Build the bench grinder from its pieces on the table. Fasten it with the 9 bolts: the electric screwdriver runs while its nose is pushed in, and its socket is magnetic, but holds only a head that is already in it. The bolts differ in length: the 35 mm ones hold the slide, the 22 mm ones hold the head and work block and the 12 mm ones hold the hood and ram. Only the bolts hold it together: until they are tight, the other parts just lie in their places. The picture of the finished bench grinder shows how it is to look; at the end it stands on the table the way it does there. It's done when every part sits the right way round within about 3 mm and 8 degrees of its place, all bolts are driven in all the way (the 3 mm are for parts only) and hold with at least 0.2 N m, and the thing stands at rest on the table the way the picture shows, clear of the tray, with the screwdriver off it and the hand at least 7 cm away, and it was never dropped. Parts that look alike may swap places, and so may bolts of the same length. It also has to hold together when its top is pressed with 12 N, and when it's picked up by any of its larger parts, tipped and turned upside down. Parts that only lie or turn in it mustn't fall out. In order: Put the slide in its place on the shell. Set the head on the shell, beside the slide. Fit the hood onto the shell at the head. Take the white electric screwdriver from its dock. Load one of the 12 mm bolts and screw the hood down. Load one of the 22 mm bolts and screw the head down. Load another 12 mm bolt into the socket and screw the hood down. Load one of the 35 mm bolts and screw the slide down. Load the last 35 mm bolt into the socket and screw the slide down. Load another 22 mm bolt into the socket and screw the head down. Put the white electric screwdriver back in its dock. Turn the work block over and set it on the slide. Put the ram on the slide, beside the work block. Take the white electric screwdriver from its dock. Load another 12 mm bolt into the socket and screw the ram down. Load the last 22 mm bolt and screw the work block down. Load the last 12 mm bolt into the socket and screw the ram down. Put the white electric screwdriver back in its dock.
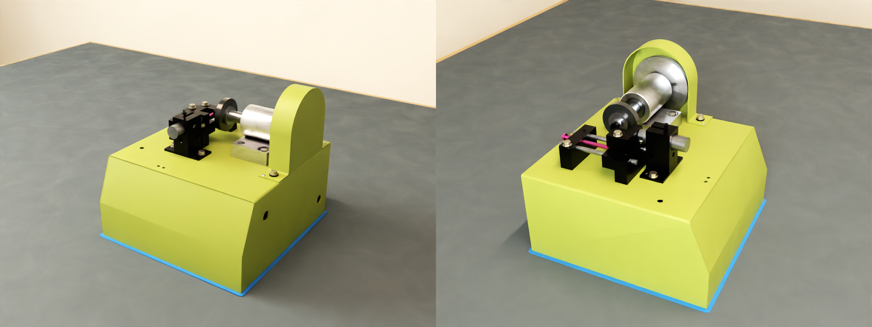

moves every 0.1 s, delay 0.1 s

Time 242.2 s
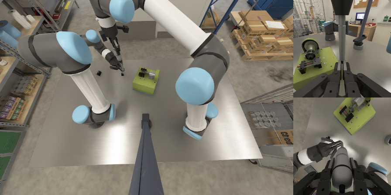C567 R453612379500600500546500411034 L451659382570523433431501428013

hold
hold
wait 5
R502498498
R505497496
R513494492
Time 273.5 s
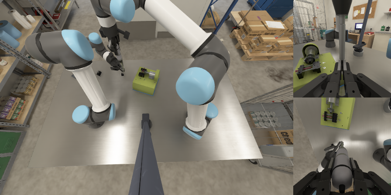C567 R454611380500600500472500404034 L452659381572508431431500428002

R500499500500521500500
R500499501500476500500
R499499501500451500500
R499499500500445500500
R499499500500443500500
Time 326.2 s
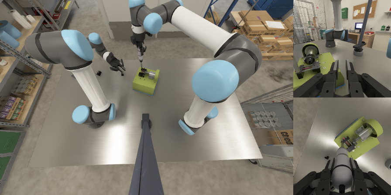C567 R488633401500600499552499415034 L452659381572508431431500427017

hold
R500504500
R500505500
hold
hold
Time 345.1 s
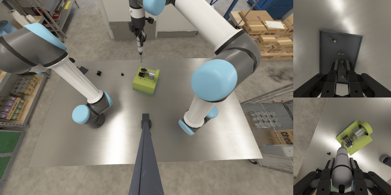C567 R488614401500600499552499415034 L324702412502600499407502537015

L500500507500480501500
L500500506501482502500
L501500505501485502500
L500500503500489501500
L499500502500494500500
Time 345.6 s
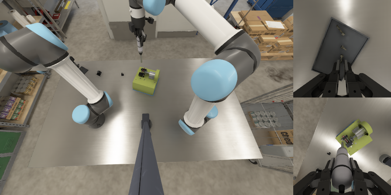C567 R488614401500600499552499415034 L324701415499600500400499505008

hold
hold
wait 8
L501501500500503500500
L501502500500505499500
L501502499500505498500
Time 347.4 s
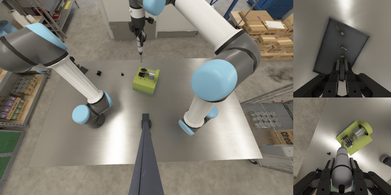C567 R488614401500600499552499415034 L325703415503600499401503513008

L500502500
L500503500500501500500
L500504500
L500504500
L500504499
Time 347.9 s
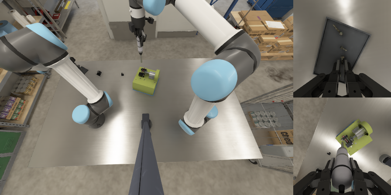C567 R488614401500600499552499415034 L325704415503600499402503518008

L500504499
L500504500
L500500500
hold
hold
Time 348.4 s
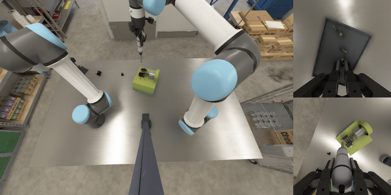C567 R488614401500600499552499415034 L325705415503600499402503518008

hold
hold
hold
L500500500500500500492
hold
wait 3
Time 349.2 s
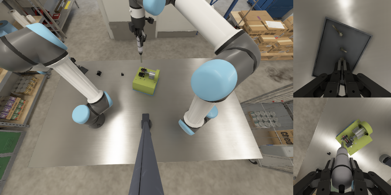C567 R488614401500600499552499415034 L325705415503600499402503518002

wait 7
R494497496 L501493500
R486494491 L502483499
R476491485 L511473497496498499500
R468489481 L524469493492496497500
R463487478 L536472490488494496500
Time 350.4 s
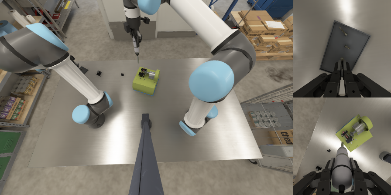C567 R481611396501600499552499415034 L328697414504600496401505515002

R461487476 L545478488485492495500
R462487476 L550484487483491495500
R465490478 L551486486482491494500
R468493481 L552486485482491494500
R473498484 L552485486482491494500
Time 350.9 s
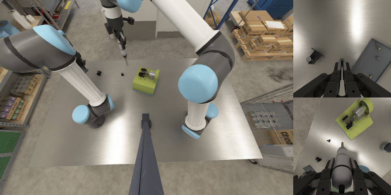C567 R460605383501600500552499415034 L354686407515594470401515497002

R482504490 L551485487483491493500
R492509495 L551486486483491493500
R498508499 L551487486482491494500
L551487486482491494500
R500499500 L551487487483491493500
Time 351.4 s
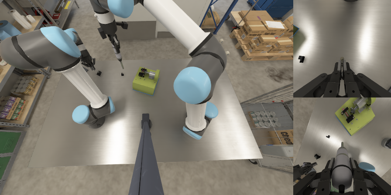C567 R454608380501600499552499415034 L381679399530579446405519475002

L551487487483490493500
L552486487482490494500
L550486487483491494500
L551486487483490494500
L551486487483490494500
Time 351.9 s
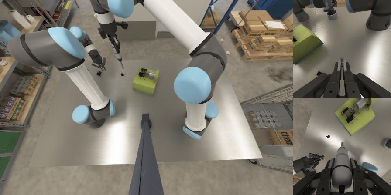C567 R454608380501600499552499415034 L409671392547556432413517454002

L552485487482490494500
L550485489483490494500
L549485489483491494500
L546486490484491494500
L540488491487492495500
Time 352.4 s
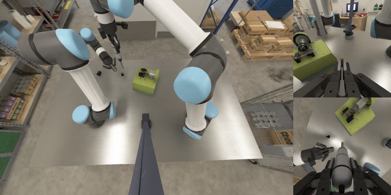C567 R454608380501600499552499415034 L436663385563529428423508436002

L533490492489493496500
L525493493491494497500
L518495495493496497500
L512497497496497498500
L505499499
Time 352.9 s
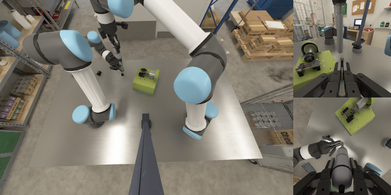C567 R454608380501600499552499415034 L451659381571513431430500428002

hold
hold
hold
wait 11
R500501500
R499503500
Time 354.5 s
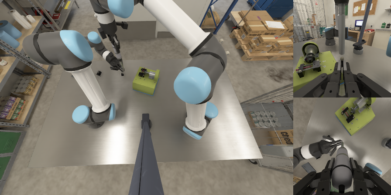C567 R454608380501600499552499415034 L452659381572513431431500428003

R499503500 L500499500
R499503500
hold
R500500500
hold
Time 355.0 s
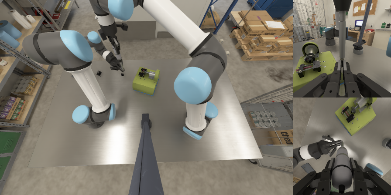C567 R453610380501600499552499415034 L452659381572513431431500428003

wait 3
R500501500
R500501500500509500500
R501501500500530500500
R502501500500548500500
R502501500500556500500
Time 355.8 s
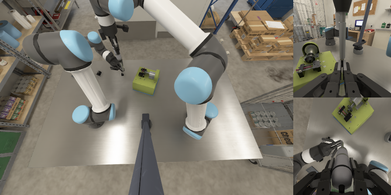C567 R453611380500600499533499406034 L452659381572513431431500428003

R501501500500557500500
R500500500500556500500
R500499500500539500500
R499498501500494500500
R498498501500458500500
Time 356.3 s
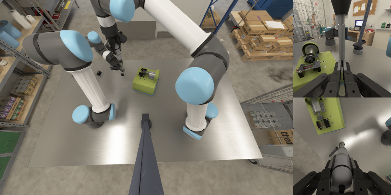C567 R454611380500600500443500418034 L452659381572513431431500428002

R498499501500445500500
R499499500501443501500
R499499500500445501500
R500499500501462501500
R501499500501506501500
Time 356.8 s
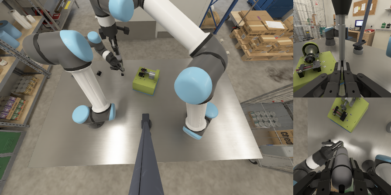C567 R453611380501600499532499405034 L452659381572513432431500428002

R501498500500542501500
R501499500500556500500
R501499499500556500500
R501499499500555500500
R501499500500538500500
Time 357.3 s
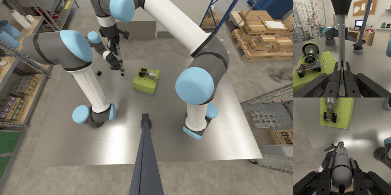C567 R454611380500600500470500405034 L452659381572513431431500428003

R500499500500494500500
R499499501500458500500
R498499501500445500500
R498500500500444500500
R498500500500443500500
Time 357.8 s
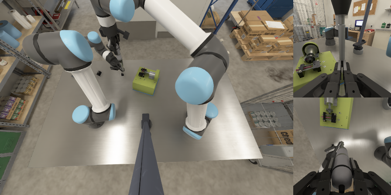C567 R454611380500600499489499401034 L452659381572513432431500428003

R499500500500455500500
R500500500500481501500 L500500500
R501499499500500501500
hold
R500500500500501500500
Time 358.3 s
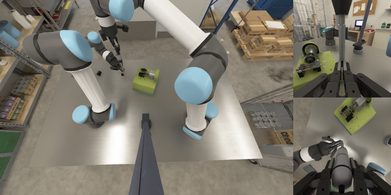C567 R453611380500600499547500412034 L452659381572513431431500428002

hold
hold
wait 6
L500500500500500500514
L500500500500500500511
hold
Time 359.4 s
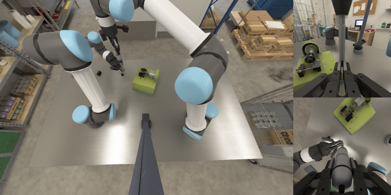C567 R453612380500600499546499411034 L452659381572513432431500428016

R500498500
hold
hold
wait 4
R502498498
R505497495
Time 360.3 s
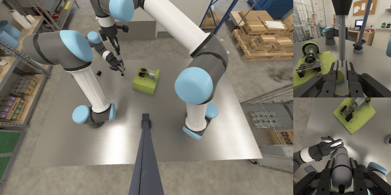C567 R453612380500600499546499411034 L452659381572513431431500428017

R513494492
R522493491
R535493493500499500500
R545496496500497500500
R551498499500497500500
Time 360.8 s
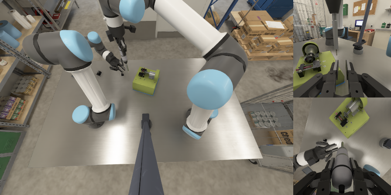C567 R466610376500600499547499412034 L452659381572513432431500428017

R552499500500498499500
R553499500500498499500
R554498500
R553500500500498500500
R551503500
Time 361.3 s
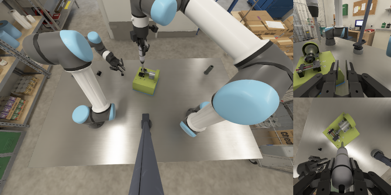C567 R495610376499600499551500414034 L452659381572513432431500428017

R544513500501498499500
R530526500
R517533500
R507532500
R502526500
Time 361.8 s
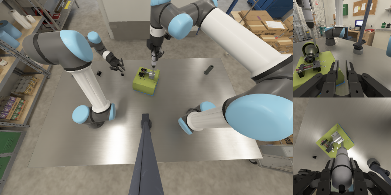C567 R513624376500600500553500415034 L452659381572513432431500428017

R500519500
R499511500
hold
R500499500
hold
hold
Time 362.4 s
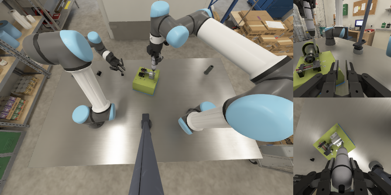C567 R513630376500600500553500415034 L452659381572513432431500428017

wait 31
R500500500
R500501501
R501501501
R501501501
R500501500
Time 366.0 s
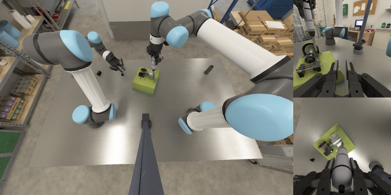C567 R513630376500600500553500415034 L452659381572513431431500428017

R500501500
R500501500
R500502500
R500503500
R500503500
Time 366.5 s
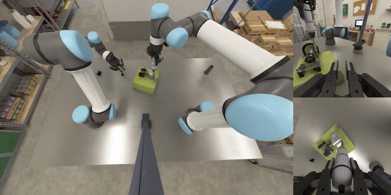C567 R513632376500600500553500415034 L452659381572513431431500428017

R500503500
R500504500
R500504500
R500503500
R500503500
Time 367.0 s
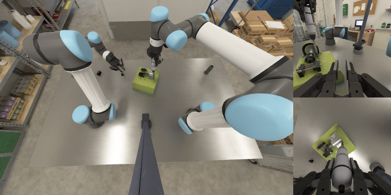C567 R513634376500600500553500415034 L452659381572513431431500428017

R500503500
R500503500
R500499500
hold
hold
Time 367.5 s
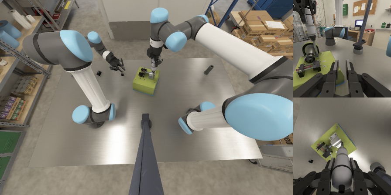C567 R513635376500600500553500415034 L452659381572513431431500428017

hold
hold
hold
R500501500
R500503500
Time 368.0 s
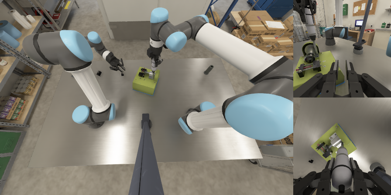C567 R513635376500600500553500415034 L452659381572513431431500428017

R500504500
R500504500
hold
hold
R500504500
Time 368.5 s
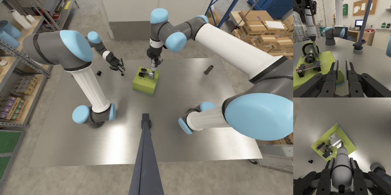C567 R513636376500600500553500415034 L452659381572513431431500428017

hold
hold
R500504500
hold
hold
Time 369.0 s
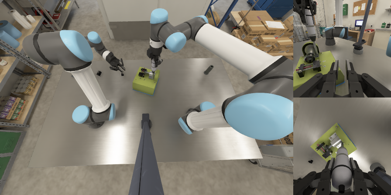C567 R513636376500600500553500415034 L452659381572513431431500428017

R500504500
hold
hold
R500504499
hold
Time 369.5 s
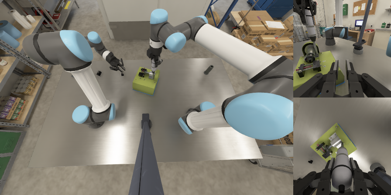C567 R513637376500600500553500415034 L452659381572513431431500428017

R500504500
hold
R500504500
hold
R501504500
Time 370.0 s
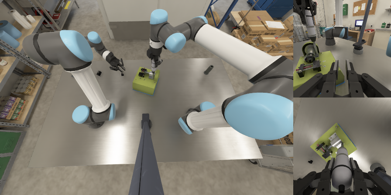C567 R513637376500600500553500415034 L452659381572513431431500428017

hold
R500504500
hold
R500504500
hold
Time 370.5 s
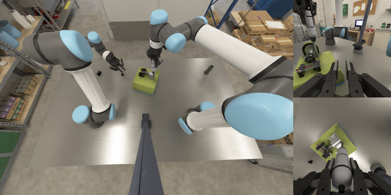C567 R513637376500600500553500415034 L452659381572513431431500428017

R500504500
hold
R500504500
hold
R500504500
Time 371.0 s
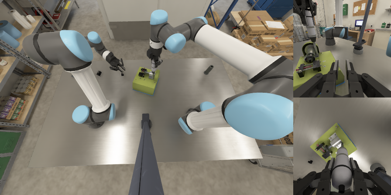C567 R513637376500600500553500415034 L452659381572513431431500428017

hold
R500504500
hold
R500504500
hold
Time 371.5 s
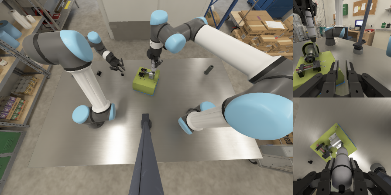C567 R513638376500600500553500415034 L452659381572513431431500428017

R500504500
hold
R500504500
hold
R500504500
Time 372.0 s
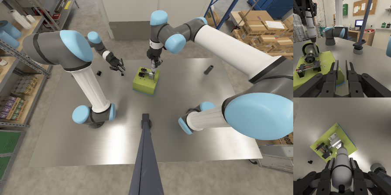C567 R513638376500600500553500415034 L452659381572513431431500428017

hold
R500504500
hold
R500504500
hold
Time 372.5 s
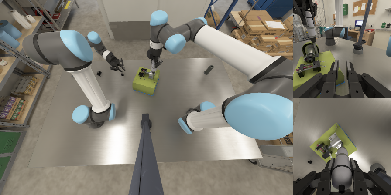C567 R513638376500600500553500415034 L452659381572513431431500428017

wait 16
R500503500
R500500500
R500496500
R500492500
R500490500
R500491500
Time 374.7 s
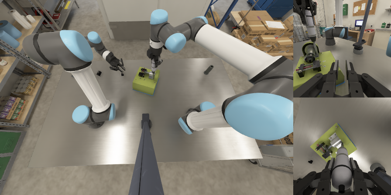C567 R513637376500600500553500415034 L452659381572513431431500428017

hold
hold
hold
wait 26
R500497500 L500501501501500501540
R500490500 L498504504504501503540
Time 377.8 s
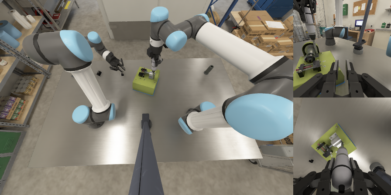C567 R513635376500600500553500415034 L452659381572513432431500428017

R500482500 L496509507508502506538
R500473500 L494515512513502511500
R500467500 L492519515517503514500
R500467500 L490522518520504516500
R500472500 L490523519522504518500
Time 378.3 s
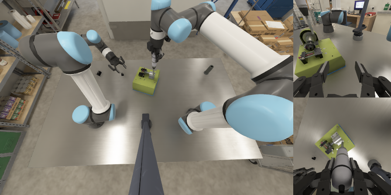C567 R513622376500600500553500415034 L448666387564539434427503431060

R500479500 L490524520522504518500
R500485500 L490524521522503518500
R500491501 L489524521522503518500
L489522521523504519500
L489522521523504519500
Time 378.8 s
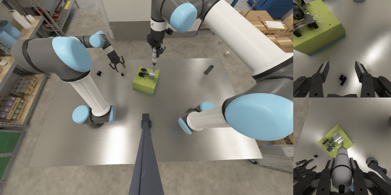C567 R513613376500600500553500415034 L442680399541579454421505439060

L489522520522504518500
L489521519521503517500
L491519517520503515500
L493516514517503513500
L493514512514503512500
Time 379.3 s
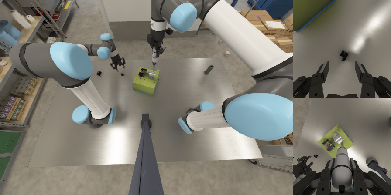C567 R513614376500600500553500415034 L437690409512598485416502445060

L495510510511502509500
L497507507508501506500
L499504503505501504500
hold
hold
